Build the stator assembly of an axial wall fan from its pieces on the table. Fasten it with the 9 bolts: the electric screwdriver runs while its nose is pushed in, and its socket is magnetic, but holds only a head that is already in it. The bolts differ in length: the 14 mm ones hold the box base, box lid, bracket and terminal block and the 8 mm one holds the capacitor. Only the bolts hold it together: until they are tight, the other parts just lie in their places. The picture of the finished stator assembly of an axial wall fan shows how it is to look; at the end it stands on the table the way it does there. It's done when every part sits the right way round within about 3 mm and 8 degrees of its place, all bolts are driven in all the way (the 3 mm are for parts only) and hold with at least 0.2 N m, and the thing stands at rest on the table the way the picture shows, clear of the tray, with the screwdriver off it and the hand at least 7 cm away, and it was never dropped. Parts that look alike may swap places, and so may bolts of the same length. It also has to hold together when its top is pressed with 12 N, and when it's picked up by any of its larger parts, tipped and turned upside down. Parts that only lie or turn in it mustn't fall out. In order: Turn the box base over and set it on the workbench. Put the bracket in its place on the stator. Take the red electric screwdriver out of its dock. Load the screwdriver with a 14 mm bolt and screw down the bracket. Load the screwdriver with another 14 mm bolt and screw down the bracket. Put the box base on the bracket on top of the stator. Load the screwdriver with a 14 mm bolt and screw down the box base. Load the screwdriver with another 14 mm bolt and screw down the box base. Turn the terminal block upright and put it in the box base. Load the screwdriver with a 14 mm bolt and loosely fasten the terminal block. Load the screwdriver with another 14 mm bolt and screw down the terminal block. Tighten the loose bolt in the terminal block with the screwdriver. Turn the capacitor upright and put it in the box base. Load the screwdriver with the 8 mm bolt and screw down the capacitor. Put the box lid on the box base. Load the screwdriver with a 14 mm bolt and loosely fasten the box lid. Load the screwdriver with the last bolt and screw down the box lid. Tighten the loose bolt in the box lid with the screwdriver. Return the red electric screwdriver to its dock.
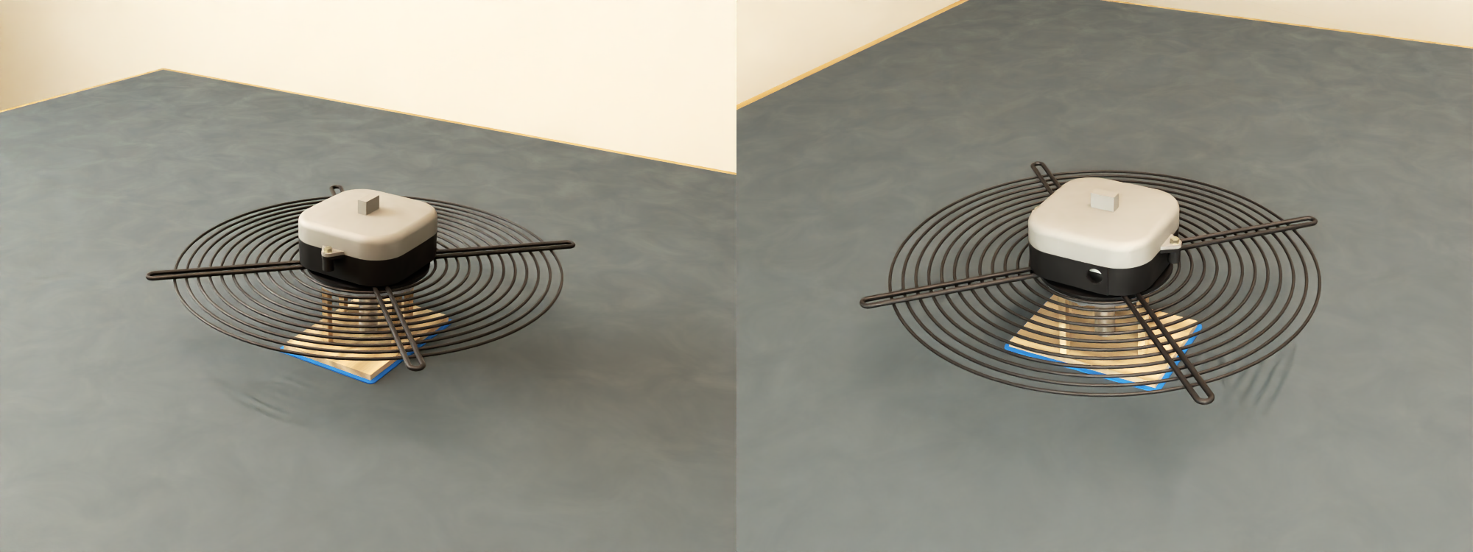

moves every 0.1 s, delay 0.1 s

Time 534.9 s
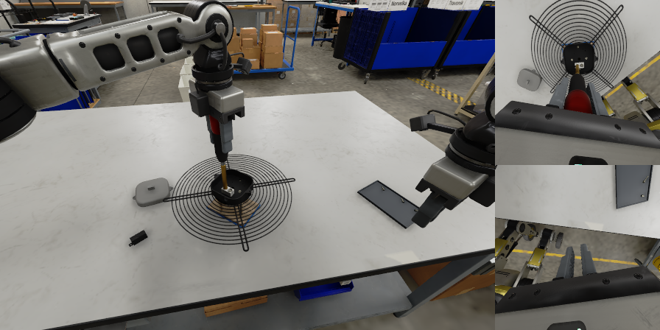C539 R576575304500600499587500550014e626532255 L486564344501600501563500422035e428520302 E500540

hold
L500500500
L500502500
L501503500
L501504501
hold
L500504500
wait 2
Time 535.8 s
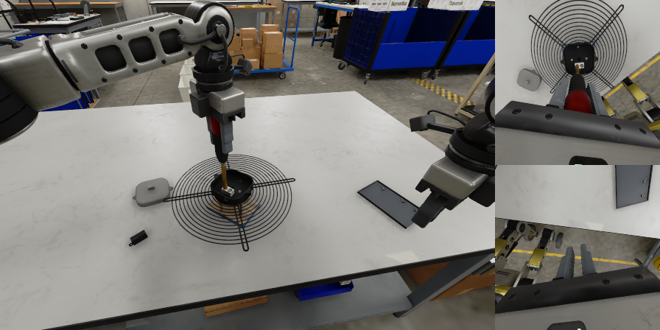C539 R576575304500600499587500550014e626533255 L487565344501600501563500422035e428520303 E500540

L500504501
hold
hold
L500504500
hold
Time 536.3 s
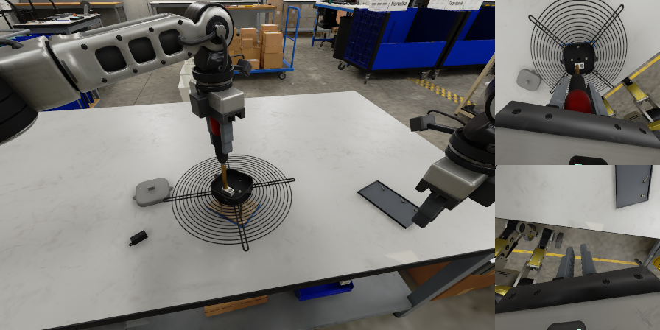C539 R576575304500600499587500550014e626533255 L487565344501600500563499422035e428521303 E500540

hold
hold
hold
hold
L500504500
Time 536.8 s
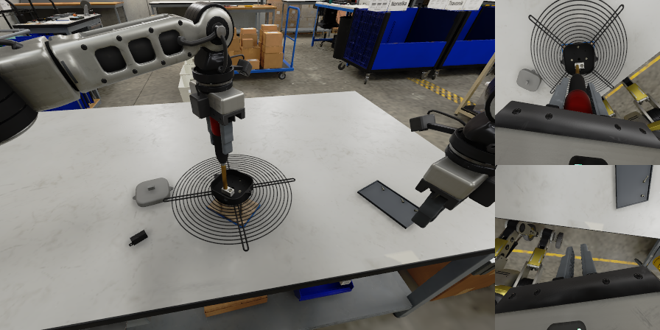C539 R576575304500600499587500550014e626533255 L487565344501600501563500422035e428521302 E500540

hold
Le500507501
hold
L500504501
hold
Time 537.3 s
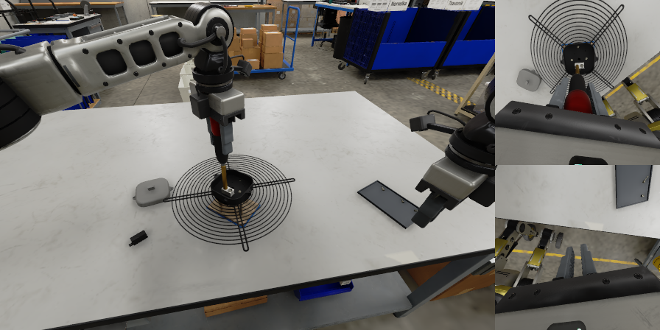C539 R576575305500600499587500550014e626533255 L487565344501600501563500422035e428522303 E500540

L500505500
hold
hold
hold
hold
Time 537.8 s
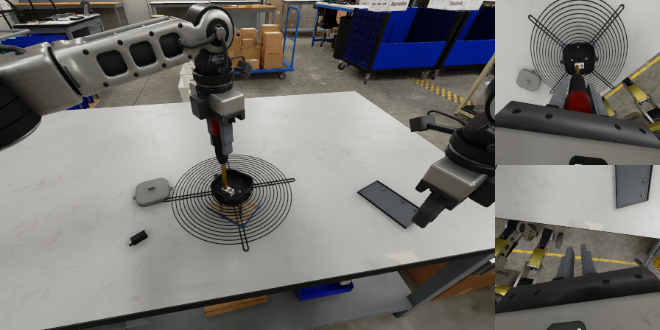C539 R576575304500600499587500550014e626533255 L487565344501600501563500422035e428522303 E500540

hold
L500505501
hold
hold
hold
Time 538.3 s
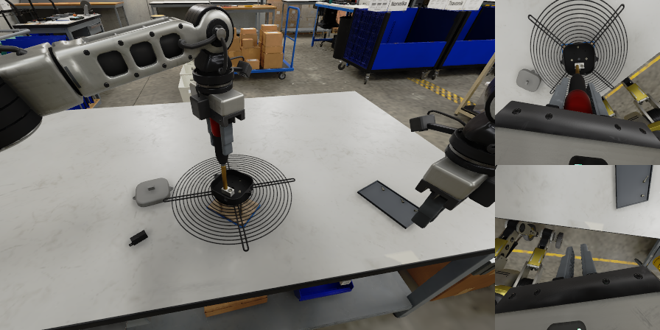C539 R576575305500600499587500550014e626533255 L487566344501600500563499422035e428522303 E500540

hold
hold
L500505500
hold
hold
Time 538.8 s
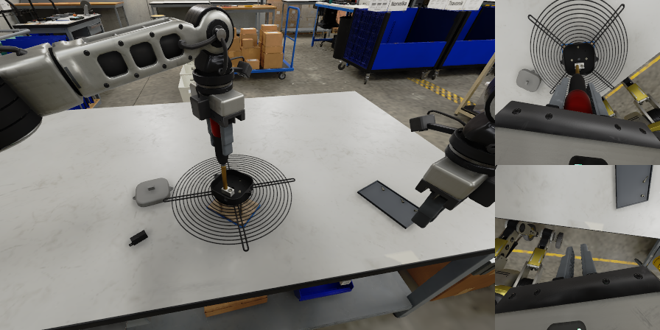C539 R576575305500600499587500550014e626533255 L487566344501600501563500422035e428522303 E500540

hold
hold
hold
hold
hold
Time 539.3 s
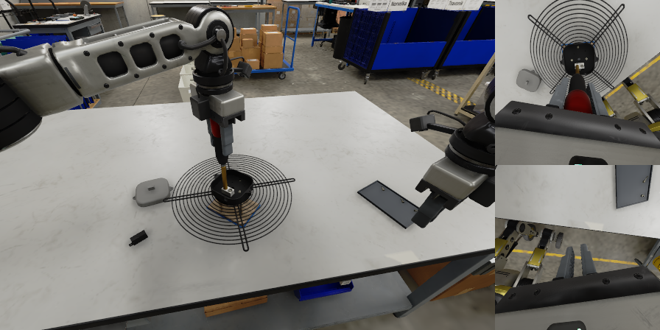C539 R576575305500600499587500550014e626533255 L487566344501600501563500422035e428522303 E500540

L500505501
hold
hold
hold
hold
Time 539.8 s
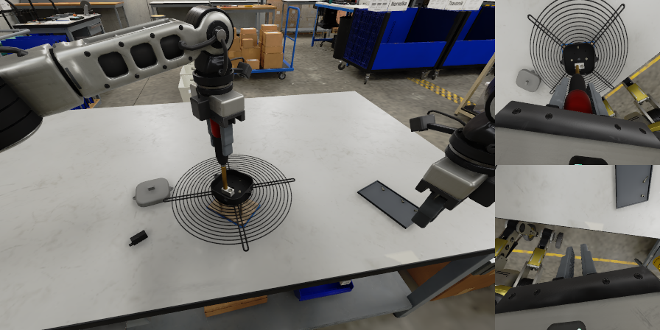C539 R576575305500600499587500550014e626533255 L487566344501600500563500422035e428523303 E500540

hold
hold
hold
L500505500
hold
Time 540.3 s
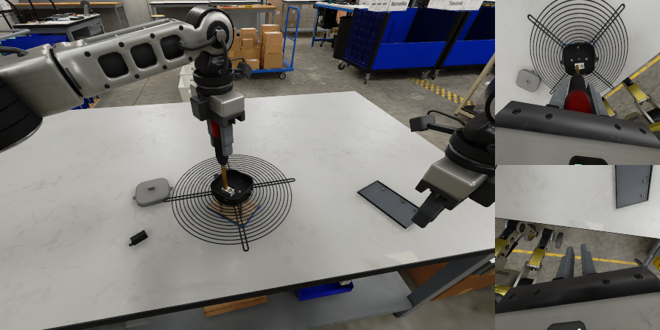C539 R576575305500600499587500550014e626533255 L487566344501600500563500422035e428523303 E500540

hold
hold
hold
hold
hold
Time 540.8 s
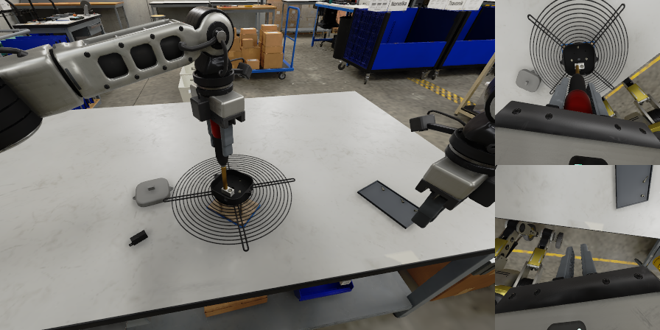C539 R576575305500600499587500550014e626533255 L487566344501600501563500423035e428523303 E500540

hold
L500505501
hold
hold
hold
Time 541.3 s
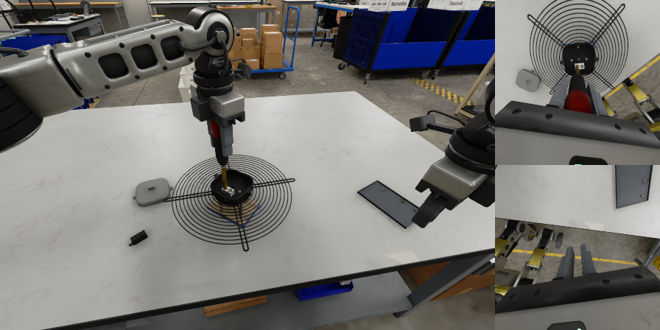C539 R576575305500600499587500550014e626533255 L487566344501600500563500422035e428523303 E500540

hold
hold
hold
hold
Le500508501
hold
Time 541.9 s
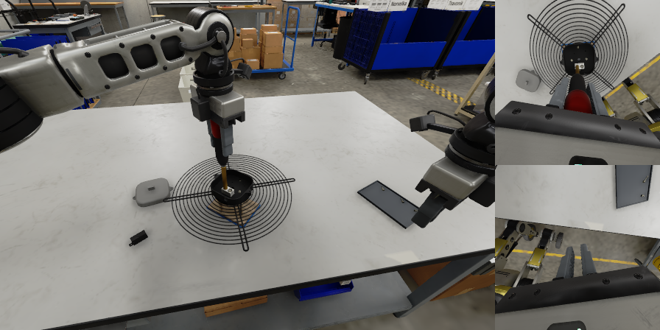C539 R576575305500600499587500550014e626533255 L487566344501600500563500422035e428523303 E500540

R500501500
hold
hold
hold
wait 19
L500504500500498500500
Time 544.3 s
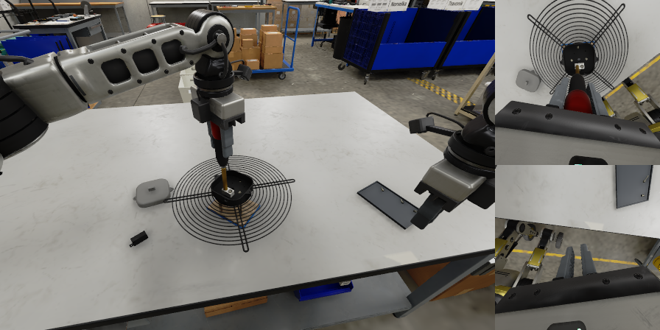C539 R576576304500600499587500550014e626533255 L487567344501600500563500422035e428525303 E500540

L500502500500494500500
L500500500500492500500
L500499500500494500500
L500496500
L500490500
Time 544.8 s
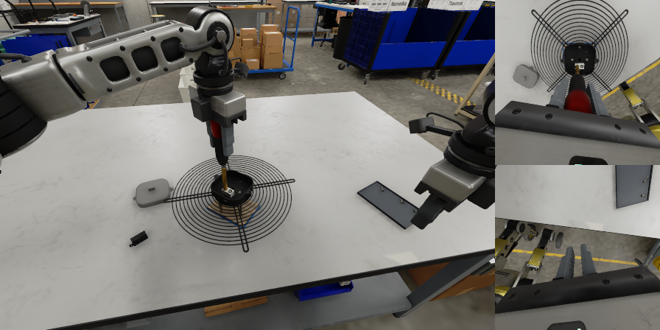C539 R576576304500600499587500550014e626533254 L487566344501600501570500428035e428524303 E500540

L500485500
L501488499
hold
L500499500
hold
hold
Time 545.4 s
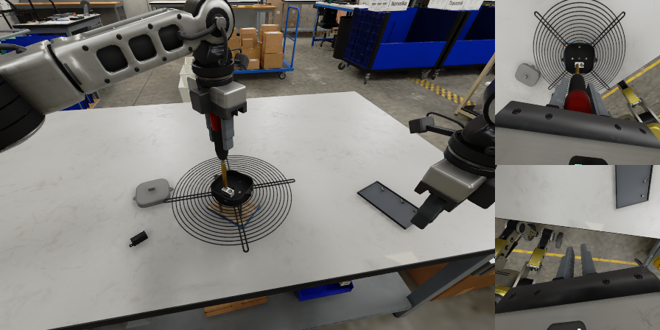C539 R576576304500600499587500550014e626533254 L487562344501600501570500428035e429522303 E500540

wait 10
L503499498500503500500
L509499495500507500500
L510499493500508500500
L506499496500505500500
hold
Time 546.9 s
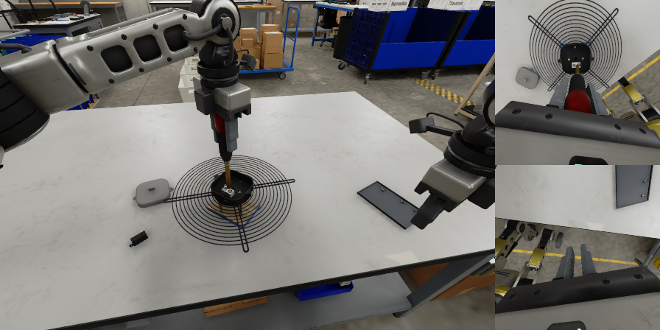C539 R576576304500600499587500550014e626533254 L489562342501600501564500423035e430522303 E500540

hold
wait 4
L500500500
L499503500
L499505500
hold
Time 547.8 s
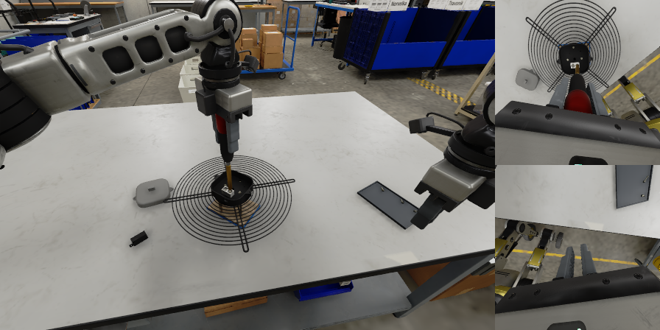C539 R576576304500600499587500550014e626533254 L490563342501600500563500422035e430523303 E500540

hold
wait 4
L500501500
L500502500
L500503500
L500503500
